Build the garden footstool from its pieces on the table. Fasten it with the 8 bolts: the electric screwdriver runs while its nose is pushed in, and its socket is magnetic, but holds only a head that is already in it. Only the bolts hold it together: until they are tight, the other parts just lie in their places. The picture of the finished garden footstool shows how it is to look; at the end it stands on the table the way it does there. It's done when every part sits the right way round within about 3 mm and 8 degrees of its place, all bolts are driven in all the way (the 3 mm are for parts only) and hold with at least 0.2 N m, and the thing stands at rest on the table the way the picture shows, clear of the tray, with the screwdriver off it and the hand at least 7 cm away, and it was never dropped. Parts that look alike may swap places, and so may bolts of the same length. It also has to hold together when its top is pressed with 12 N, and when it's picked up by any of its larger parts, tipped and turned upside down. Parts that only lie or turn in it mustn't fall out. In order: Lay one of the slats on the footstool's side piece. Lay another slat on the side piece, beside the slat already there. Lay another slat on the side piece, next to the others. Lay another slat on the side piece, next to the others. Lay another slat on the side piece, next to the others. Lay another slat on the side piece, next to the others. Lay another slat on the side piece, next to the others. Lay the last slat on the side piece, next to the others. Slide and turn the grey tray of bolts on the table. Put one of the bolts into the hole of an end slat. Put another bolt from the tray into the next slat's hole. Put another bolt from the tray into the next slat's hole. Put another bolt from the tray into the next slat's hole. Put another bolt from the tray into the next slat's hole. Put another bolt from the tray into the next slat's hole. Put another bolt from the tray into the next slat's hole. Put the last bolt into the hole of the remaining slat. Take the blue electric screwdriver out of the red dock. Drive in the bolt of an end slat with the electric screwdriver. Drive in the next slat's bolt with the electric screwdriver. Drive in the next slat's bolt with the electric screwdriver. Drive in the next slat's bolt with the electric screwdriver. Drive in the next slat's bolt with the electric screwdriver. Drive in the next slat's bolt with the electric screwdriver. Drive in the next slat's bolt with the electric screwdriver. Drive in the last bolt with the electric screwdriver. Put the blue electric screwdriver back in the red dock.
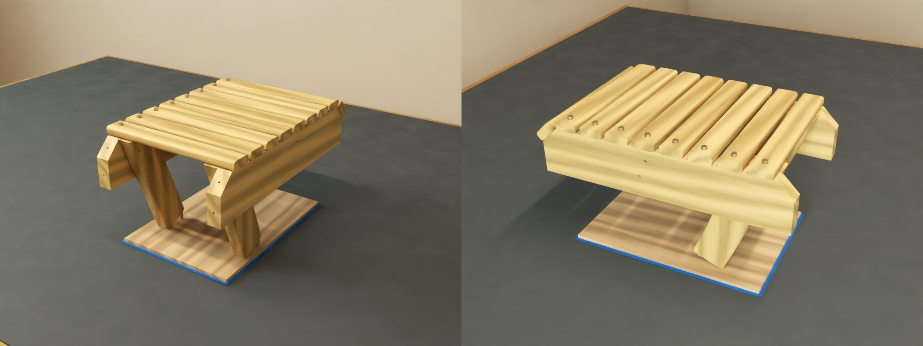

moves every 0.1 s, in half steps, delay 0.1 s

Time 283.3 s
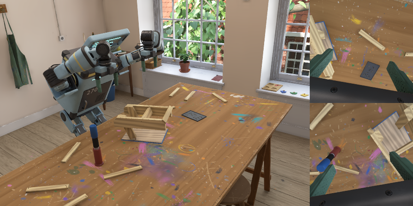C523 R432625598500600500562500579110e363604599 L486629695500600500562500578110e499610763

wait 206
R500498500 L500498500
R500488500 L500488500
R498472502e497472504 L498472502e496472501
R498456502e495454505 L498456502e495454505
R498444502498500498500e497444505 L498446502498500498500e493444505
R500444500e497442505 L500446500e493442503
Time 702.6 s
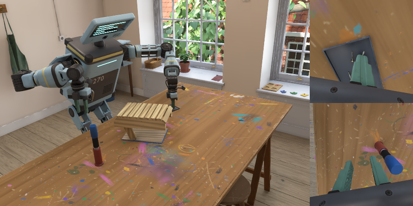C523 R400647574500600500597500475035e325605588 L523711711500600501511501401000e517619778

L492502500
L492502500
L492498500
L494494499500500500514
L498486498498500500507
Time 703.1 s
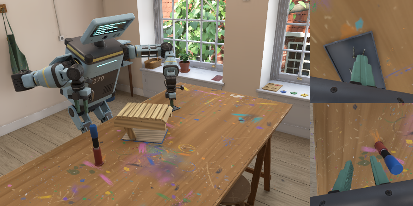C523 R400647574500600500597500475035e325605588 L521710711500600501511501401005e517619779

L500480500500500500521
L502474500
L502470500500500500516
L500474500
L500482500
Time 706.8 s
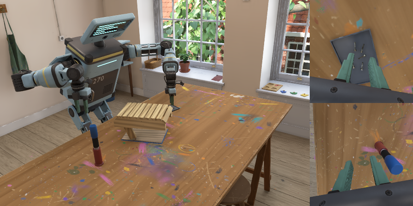C523 R400647574500600500597500475035e325605588 L521702711500600501511501401030e516616781

L493490496502498490500
L487482495503498484500
L483476493504498478503
L477472491506496473500
L471472492506496469494e506478462
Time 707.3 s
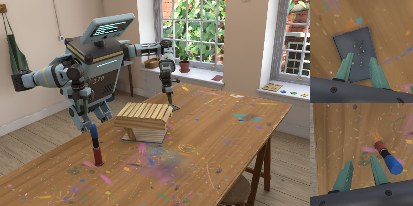C523 R400647574500600500597500475035e325605588 L517697710517598504514502401033e517613778

L469476490507496467500
L469482490506496469493
L471486490506496469500
L473492491506496469500
L477502493506498469500
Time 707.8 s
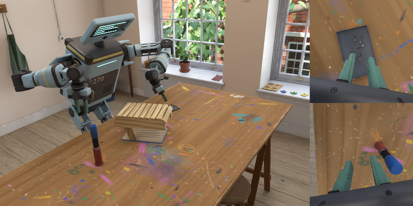C523 R400647574500600500597500475035e325605588 L509692707546588510518502402025e518610762

L481510494506498469496
L482516496504496468500
L488522498504496468500
L498532500506496471500e484536429
L504536501505496475500
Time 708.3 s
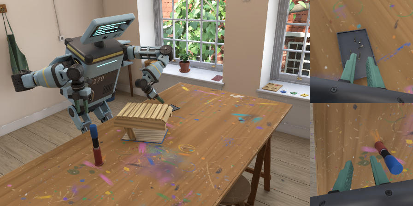C523 R400647574500600500597500475035e325605588 L505698706570570516522501402021e516619742

L508534502504498480500
L507530504503500486500
L507520504
L506512501500500498500
hold
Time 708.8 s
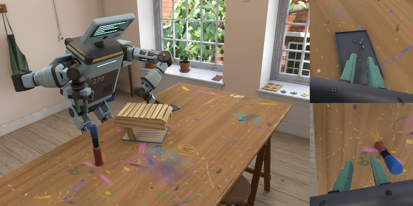C523 R400647574500600500597500475035e325605588 L507704707577561518523500403021e513625736

hold
hold
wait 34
L500502500500500500489
L502506500
L506510501
